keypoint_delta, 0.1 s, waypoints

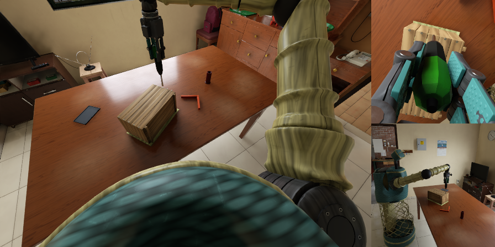R -141 317 652, -1 100 0, 85 1 -53, 31. Base. Head -17 54. Camera 678, 0 81 59, 100 0 0

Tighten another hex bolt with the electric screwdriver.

R513500492506500496489500506 B500500500 E498500
